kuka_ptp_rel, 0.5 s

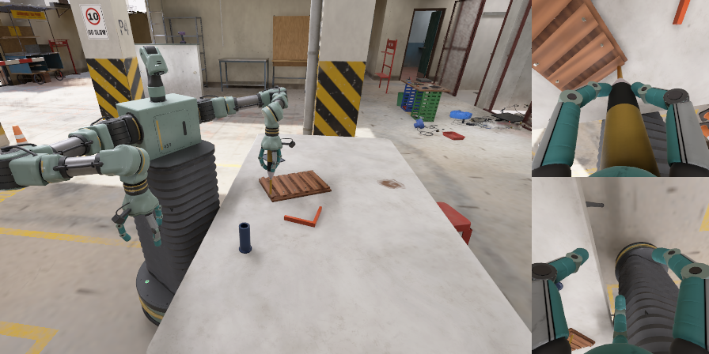R joints 102 66 -98 118 -120 110 20, 411 -339 169, -1 0 -100, -100 7 1, 96, tips 0 -56 147, 48 28 147, -49 28 147. L joints 102 57 -99 122 -115 101 -4, 420 254 165, 3 -6 -100, 80 -60 6, 30, tips 0 25 146, 18 -11 146, -20 -11 146. Torso joints 304. Base. Camera 1095 -630 702, -55 69 -47, 78 62 0

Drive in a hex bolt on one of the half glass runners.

R: PTP_REL {A1 -0.01, A2 -0.06, A3 -0.01, A4 -0.07, A5 0.00, A6 0.00, A7 -0.01}
R: GRIP(96.0)
L: PTP_REL {A1 -0.39, A2 -0.65, A3 -0.49, A4 -0.25, A5 -0.91, A6 -0.01, A7 0.41}
L: GRIP(15.3)
